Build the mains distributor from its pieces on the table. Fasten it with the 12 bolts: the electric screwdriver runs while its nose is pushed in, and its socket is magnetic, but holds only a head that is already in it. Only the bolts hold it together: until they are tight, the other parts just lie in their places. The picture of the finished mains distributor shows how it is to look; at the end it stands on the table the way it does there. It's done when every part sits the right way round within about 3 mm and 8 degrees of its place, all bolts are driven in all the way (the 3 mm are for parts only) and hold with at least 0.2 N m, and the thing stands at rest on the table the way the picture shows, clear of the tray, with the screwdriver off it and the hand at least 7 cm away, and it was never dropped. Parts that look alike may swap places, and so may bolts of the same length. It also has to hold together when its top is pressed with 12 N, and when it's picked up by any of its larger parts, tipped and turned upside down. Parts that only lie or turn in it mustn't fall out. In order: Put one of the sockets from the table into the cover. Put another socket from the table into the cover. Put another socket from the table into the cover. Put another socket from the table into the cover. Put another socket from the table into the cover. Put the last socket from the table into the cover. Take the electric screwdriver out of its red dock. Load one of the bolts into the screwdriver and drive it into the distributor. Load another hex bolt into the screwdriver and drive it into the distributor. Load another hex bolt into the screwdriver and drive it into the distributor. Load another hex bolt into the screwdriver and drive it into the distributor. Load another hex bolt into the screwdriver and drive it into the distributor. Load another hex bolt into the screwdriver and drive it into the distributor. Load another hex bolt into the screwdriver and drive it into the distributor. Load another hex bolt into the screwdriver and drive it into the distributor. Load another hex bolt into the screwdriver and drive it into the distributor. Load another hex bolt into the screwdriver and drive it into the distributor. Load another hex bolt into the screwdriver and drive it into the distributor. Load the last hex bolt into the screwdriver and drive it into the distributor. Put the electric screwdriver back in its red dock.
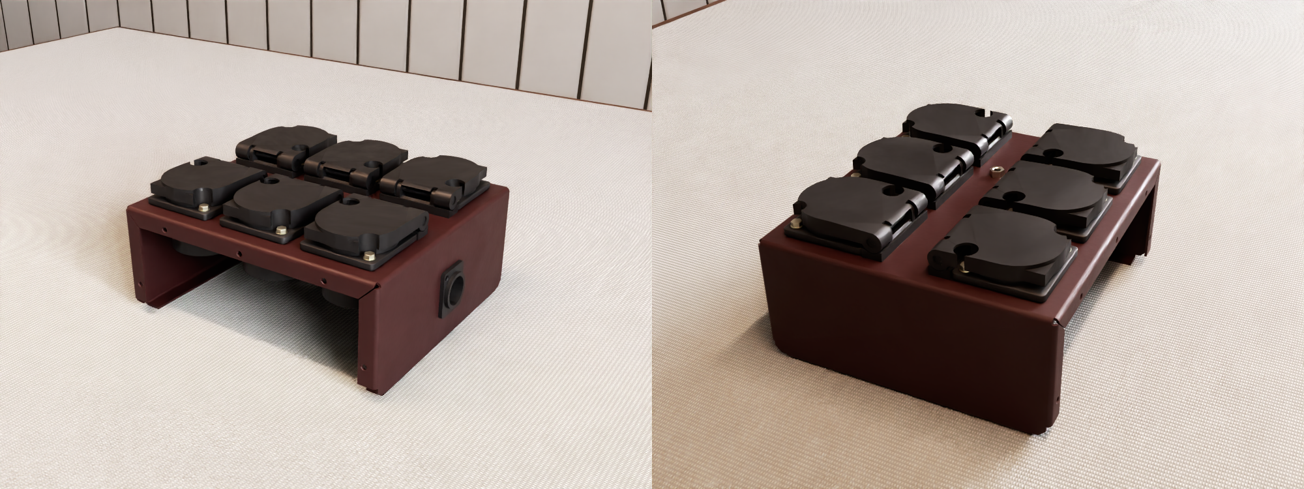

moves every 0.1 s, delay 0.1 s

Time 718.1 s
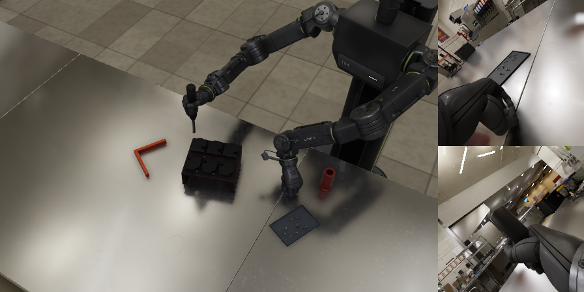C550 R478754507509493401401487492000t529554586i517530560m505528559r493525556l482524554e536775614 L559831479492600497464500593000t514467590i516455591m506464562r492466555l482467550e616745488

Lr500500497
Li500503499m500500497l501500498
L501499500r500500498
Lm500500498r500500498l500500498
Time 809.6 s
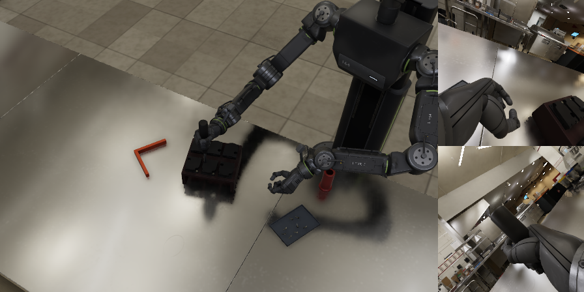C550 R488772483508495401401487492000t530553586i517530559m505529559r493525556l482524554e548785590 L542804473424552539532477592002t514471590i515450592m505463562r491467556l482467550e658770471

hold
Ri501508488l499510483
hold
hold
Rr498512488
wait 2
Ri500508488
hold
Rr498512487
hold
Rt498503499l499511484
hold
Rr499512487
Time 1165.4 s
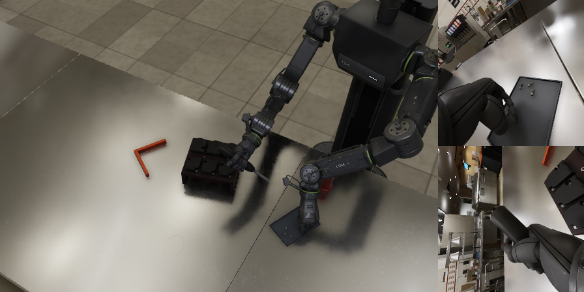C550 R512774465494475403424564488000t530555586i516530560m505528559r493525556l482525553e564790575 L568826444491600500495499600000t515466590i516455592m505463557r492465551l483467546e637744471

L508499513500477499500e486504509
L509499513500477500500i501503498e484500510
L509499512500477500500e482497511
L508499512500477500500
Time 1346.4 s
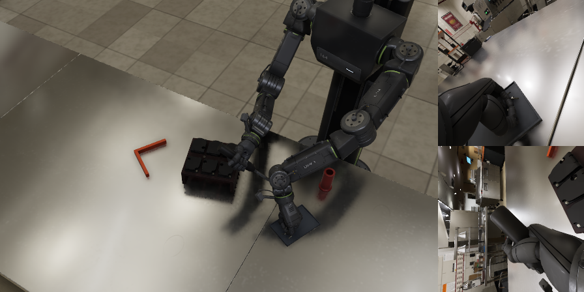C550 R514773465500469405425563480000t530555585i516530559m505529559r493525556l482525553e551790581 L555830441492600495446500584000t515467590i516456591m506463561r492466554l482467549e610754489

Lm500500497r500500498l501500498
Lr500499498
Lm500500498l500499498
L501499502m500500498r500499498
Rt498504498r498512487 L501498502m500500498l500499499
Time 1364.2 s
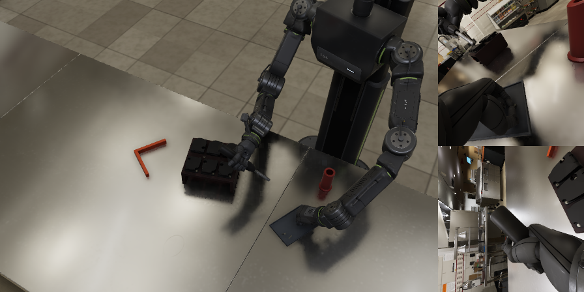C550 R514773465500469405425563480000t530555585i517530559m505529559r492525556l482525553e551790581 L574830450506599511583501445000t514467590i516455592m505464562r492466555l482467550e640759477

Lt501498498i501503498m500500498r499500498l500500498
Li501504498m500500497
Lt501496498i501505498r500500497l500500498
Ri501507488 Lm500500497l500500498
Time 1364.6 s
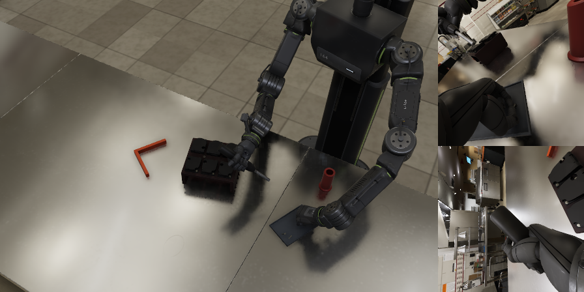C550 R514773465500469405425563480000t530555585i517530559m505529559r492525556l482525553e551790581 L574830450506599511583501445000t515467589i517456591m505464560r491466553l482467548e640759477

Rr499512488 Lt500495498i500505497r500500498
Lt500497499i500503498m500500497r500500498l501500498
L501499502r500500498
L500498502r500499498l500499498
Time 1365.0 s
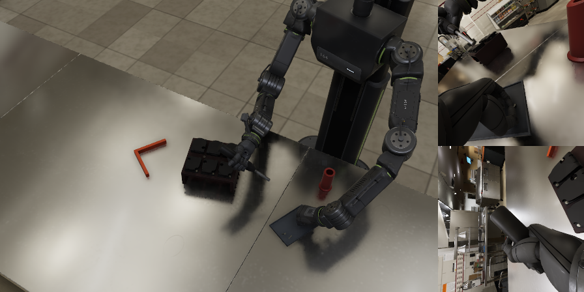C550 R514773465500469405425563480000t530555585i516530559m505529559r492525556l482525553e551790581 L574830451506599511583501445000t514467589i516456591m505464557r492466551l482467546e640759477

L500497502t501498500i501503499m500499498
Rm500509490 L500495502m500499499
L500493502i500502499r500499500
L501492502m500500501
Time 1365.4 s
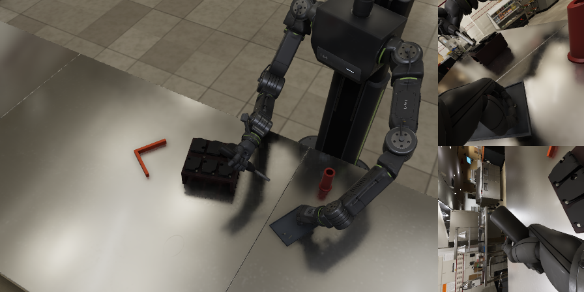C550 R514773465500469405425563480000t530555585i516530559m505529559r492525556l482525553e551790581 L574829451507599511583501445000t515467590i517456591m505463555r492465549l482466545e640759477

Rt498503498 Lt500498499l500500501
L501496502
Lt500499499m500500501r500500501
L500498502
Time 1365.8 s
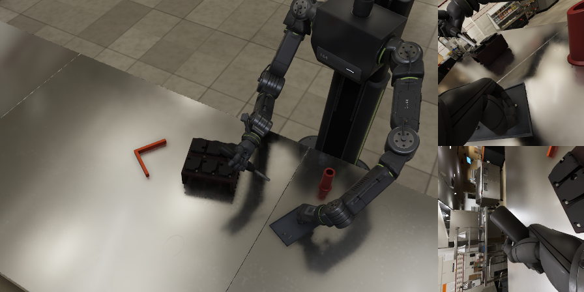C550 R514773465500469405425563480000t530555585i516530559m505529559r492525556l482525553e551790581 L575828451506599511583501445000t515467590i516456591m505463556r492465550l482466545e641758476

hold
Lt500498499
Lm500500501
hold
hold
hold
hold
hold
Rt498504498
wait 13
Rt499504498
hold
hold
hold
hold
hold
hold
hold
hold
Ri502507488
hold
hold
hold
hold
L500495502
L500487503500498500500e504491496
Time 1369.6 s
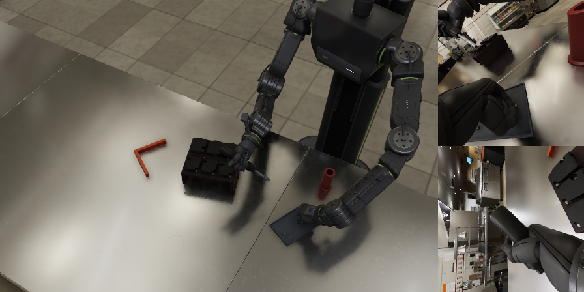C550 R514773465500469405425563480000t530555586i517530559m505529559r493525556l482525553e551790581 L574828451506599511583501445000t515467590i516456591m506463557r492465550l482466546e641758476

L498483505501494500500
L496485507502488500500
Rt498504497i501507488 L494490510503482500500
L492492511504479500500
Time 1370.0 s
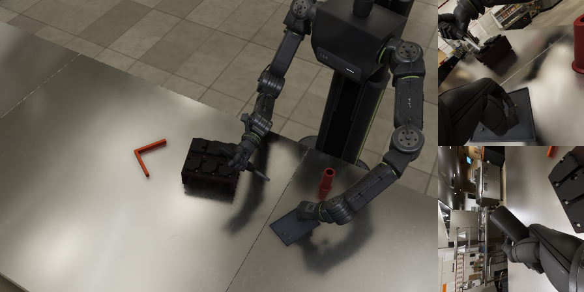C550 R514773465500469405425563480000t530555586i517530559m505529559r493525556l482525553e551790581 L574824451506599512586501449000t515467590i516456591m506463557r492465550l482466546e645755475

L492493511504477501500
L492493511505477501500
L492494511505476501500
L491494511504476501500e513491497
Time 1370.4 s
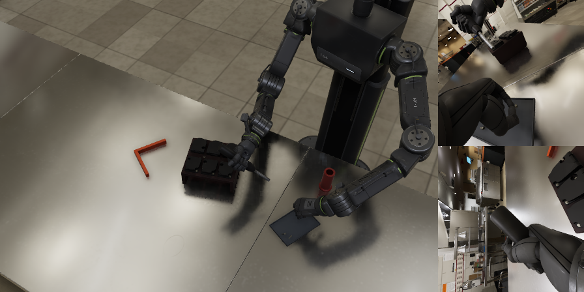C550 R514773465500469405425563480000t530555585i517530559m505529559r493525556l482525553e551790581 L571822455502598518596503473000t515467590i516456591m506463557r492465550l482466546e651754473

L491494511504476501500
L491494512504477501500
L492494511505477501500
L492495512505477501500
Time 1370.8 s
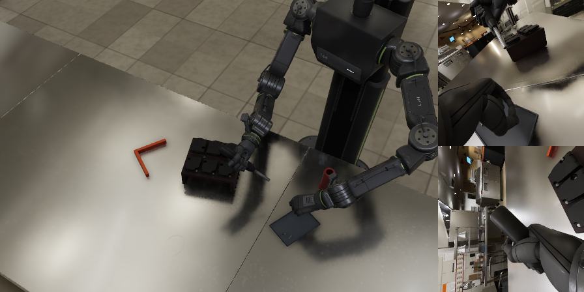C550 R514773465500469405425563480000t530555585i517530559m505529559r493525556l482525553e551790581 L568820458496597522600504500000t515467590i516456591m506463557r492465550l482466546e656750472

Rt498503499 L493494511506477502500
L493495511506477502500e498480497
L494495511507477503500
L493495510508477503500
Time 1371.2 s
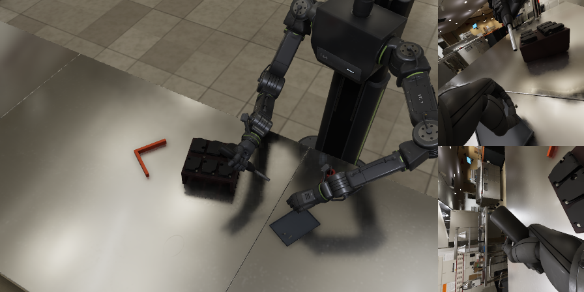C550 R514773465500469405425563480000t530555586i517530559m505529559r493525556l482525553e551790581 L565819461488596527596504527000t515467590i516456591m506463557r492465550l482466546e657745471

L494496510509478504500e494486498
L494496510510479504500
L495497511511479504500
L496496510512479505500
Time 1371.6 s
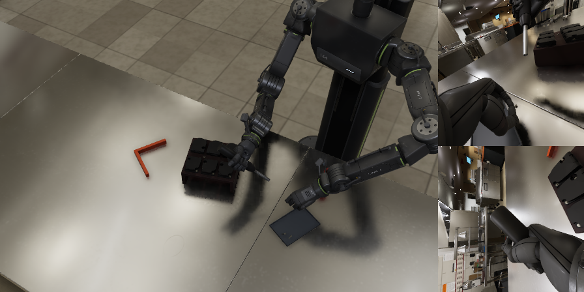C550 R514773465500469405425563480000t530555586i517530559m505529559r493525556l482525553e551791581 L562818464477592531586504551000t515467590i516456591m506463557r492465550l482466546e656740470

L497497508512479506500
L497498506512480506500
L497499505512480507500
L497499506513481508500
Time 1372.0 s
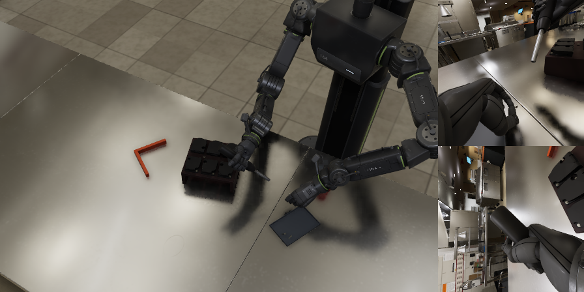C550 R514773465500469405425563480000t530555586i517530559m505529559r493525556l482525553e550791581 L560817467464586537572500570000t515467590i516456591m506463557r492465550l482466546e661748472

L498499506514481509500
L499499505514482509500
L499500505514483509500t500499500
L500501504514484510500
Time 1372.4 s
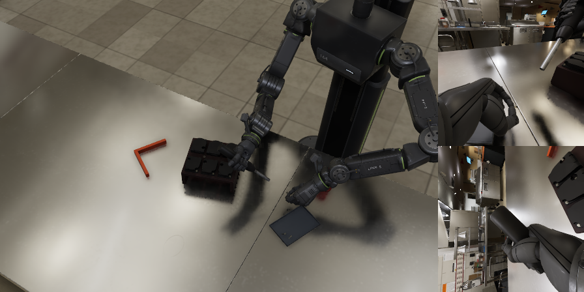C550 R514773465500470405425563480000t530555586i517530559m505529559r493525556l482525553e550791581 L559816469449576540555493583000t515467590i516456591m506463557r492465550l482466546e665756474

Rt498504497 L500501504514484510500
L500500504513485510500
L500500503511487508500
L499500503508491506500
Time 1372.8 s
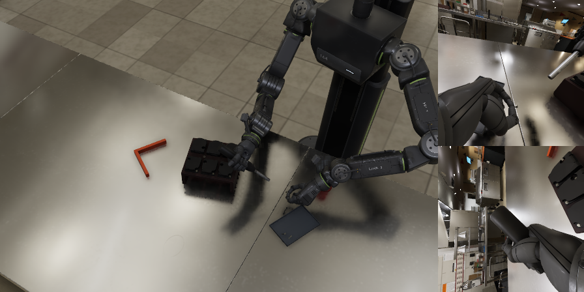C550 R514773465500470405425563480000t530555585i517530559m505529559r493525556l482525553e550791581 L558816469434563541540484590000t515467590i516456591m506463557r492465550l482466546e669763477

L499500502505494504500
hold
hold
Rt499503499
